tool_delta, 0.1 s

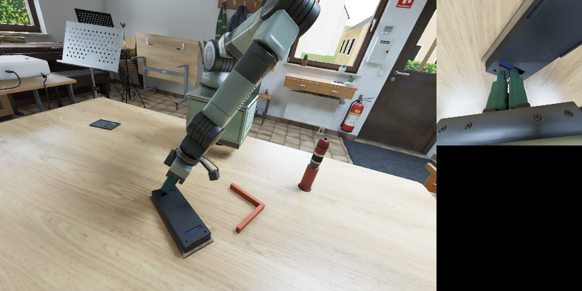R -101 409 456, -43 90 5, -11 0 -99, 8. Camera 458, 6 49 87, 99 -12 0

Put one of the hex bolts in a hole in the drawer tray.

R500500500500500500492
